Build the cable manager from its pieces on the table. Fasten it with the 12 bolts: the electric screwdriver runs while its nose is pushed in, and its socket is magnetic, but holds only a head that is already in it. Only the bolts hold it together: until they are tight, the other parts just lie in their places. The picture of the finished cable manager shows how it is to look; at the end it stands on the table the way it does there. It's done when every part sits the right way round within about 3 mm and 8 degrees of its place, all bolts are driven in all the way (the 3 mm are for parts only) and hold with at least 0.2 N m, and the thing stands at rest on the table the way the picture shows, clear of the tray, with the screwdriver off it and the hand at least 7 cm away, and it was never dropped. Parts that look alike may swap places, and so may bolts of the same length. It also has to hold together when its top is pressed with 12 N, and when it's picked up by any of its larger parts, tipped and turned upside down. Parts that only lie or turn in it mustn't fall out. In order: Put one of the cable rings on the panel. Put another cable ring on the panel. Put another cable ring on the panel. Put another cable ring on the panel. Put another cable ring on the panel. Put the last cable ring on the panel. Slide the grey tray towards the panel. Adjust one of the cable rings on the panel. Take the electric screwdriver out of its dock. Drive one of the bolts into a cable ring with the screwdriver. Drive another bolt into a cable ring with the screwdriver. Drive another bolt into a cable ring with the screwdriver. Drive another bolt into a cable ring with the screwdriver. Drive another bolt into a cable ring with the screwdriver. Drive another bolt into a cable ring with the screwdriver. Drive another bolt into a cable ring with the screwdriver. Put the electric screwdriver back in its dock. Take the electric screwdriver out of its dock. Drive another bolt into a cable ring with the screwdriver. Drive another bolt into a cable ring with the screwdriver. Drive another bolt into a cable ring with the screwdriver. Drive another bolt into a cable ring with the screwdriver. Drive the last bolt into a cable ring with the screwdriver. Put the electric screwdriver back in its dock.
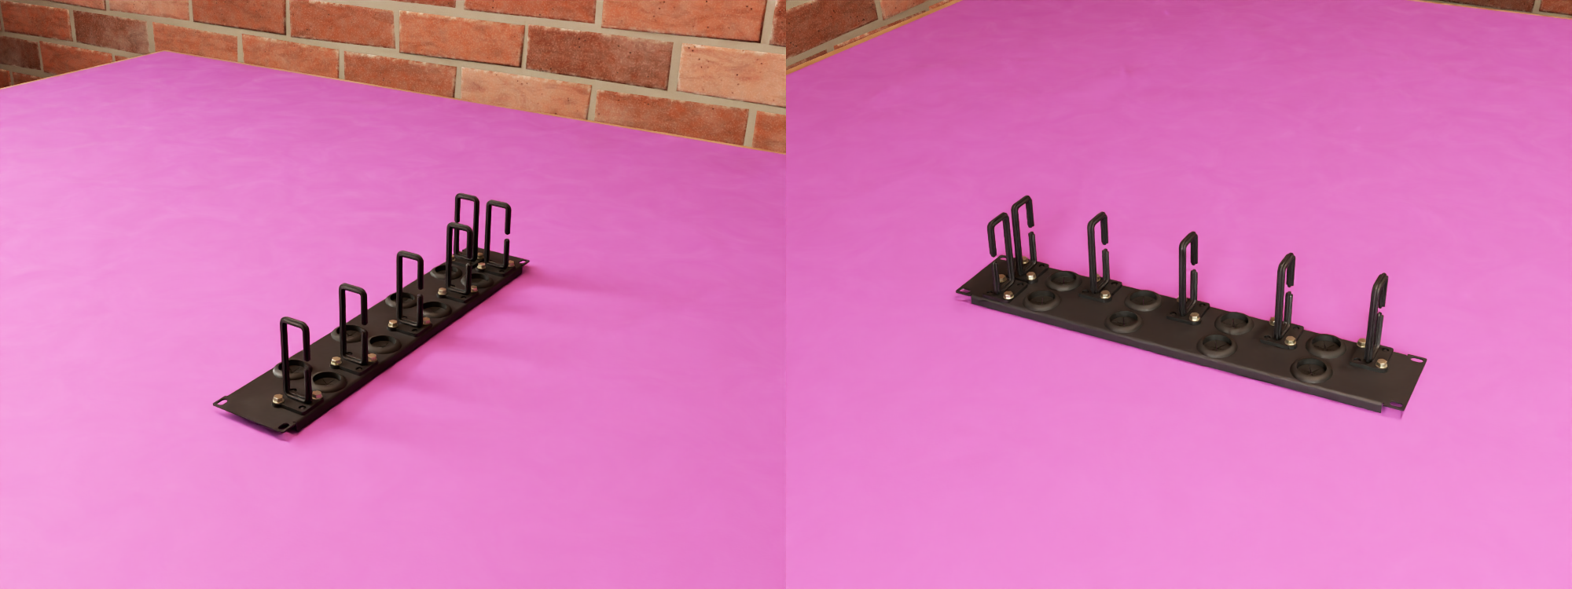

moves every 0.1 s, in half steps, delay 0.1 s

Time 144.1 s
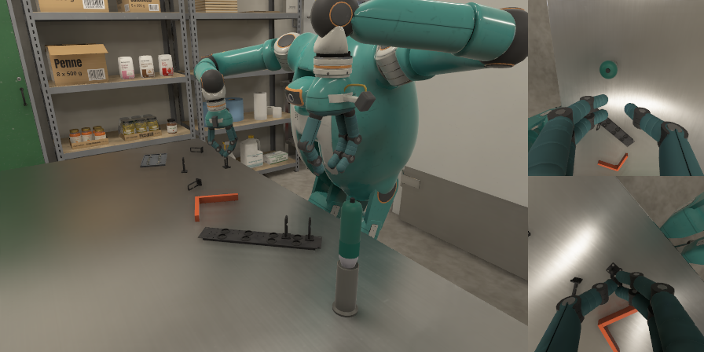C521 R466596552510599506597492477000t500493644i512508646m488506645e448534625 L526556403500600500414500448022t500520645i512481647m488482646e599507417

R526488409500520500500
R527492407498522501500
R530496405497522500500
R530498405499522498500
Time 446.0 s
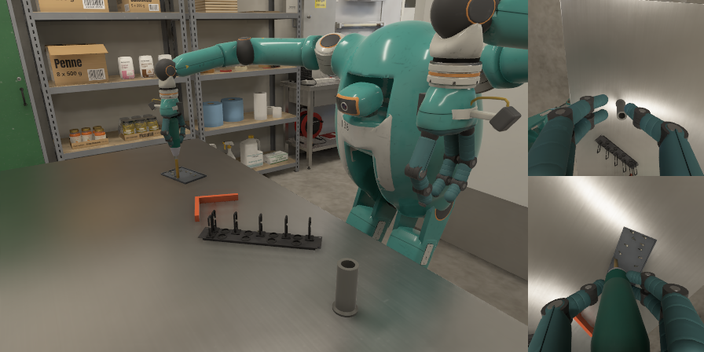C521 R421589567501600501531499595026t500478644i512521645m488522646e484520605 L559556372500600500415500448022t500520645i512481647m488482646e632507386

R503500503500454500500
R503500503500436500500
R501502502500424500500
R501502502500418500500
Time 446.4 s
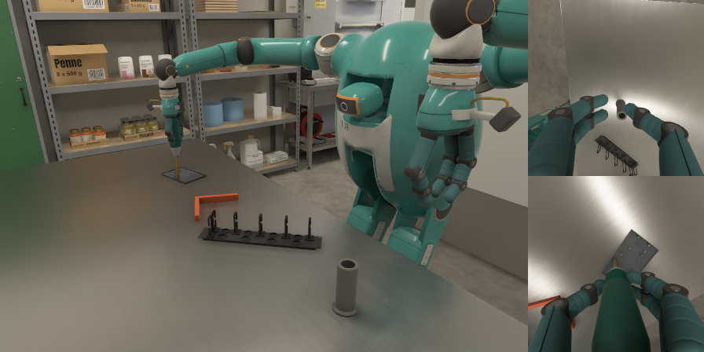C521 R422589567500600501493499600026t500478644i512521645m488522646e484520606 L559556372500600500415500448022t500520645i512481647m488482646e632507386

R501500502500418500500
R501500502500418500500
R500500500500426500500
R503500497500446500500
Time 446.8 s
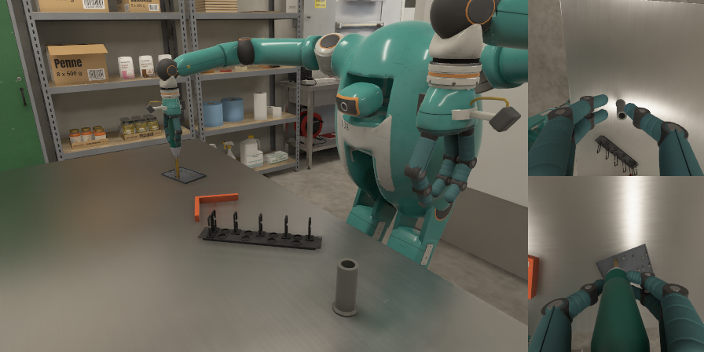C521 R422589567500600501443499582026t500478644i512521645m488522646e485520607 L559556372500600500415500448022t500520645i512481647m488482646e632507386

R506500498500462500500
R506500498500470500500
R507500496500474500500i500480493
R518500490500482500500
